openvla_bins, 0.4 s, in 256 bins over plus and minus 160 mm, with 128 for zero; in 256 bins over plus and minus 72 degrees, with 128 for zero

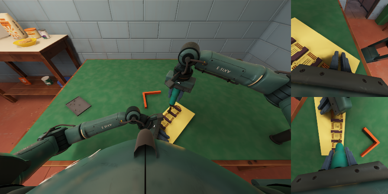R 141 -1 474, -1 67 74, -87 -38 33, 35. L 101 203 472, 73 61 29, -34 70 -63, 9. Base. Head 0 48. Camera 513, 0 -67 -74

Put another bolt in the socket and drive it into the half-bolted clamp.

128 130 130 128 128 128 2 128 128 128 128 128 128 22 128 128 128 128 128
